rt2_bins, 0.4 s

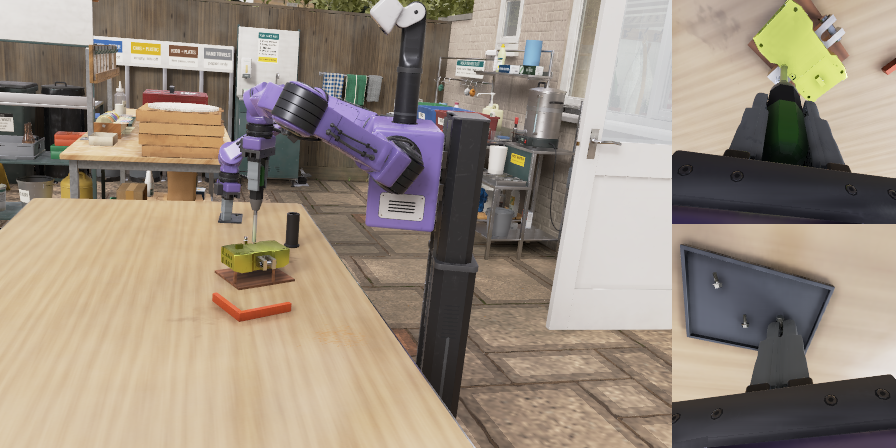R 598 -388 776, 4 3 -100, -58 81 0, 2. L 410 98 997, 1 0 -100, 26 97 0, 32. Base. Camera 132 1656 1320, 4 -97 -25, -100 -6 7

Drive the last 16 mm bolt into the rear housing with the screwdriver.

0 127 129 137 126 129 124 247 128 128 127 128 128 128 184 128 128 128
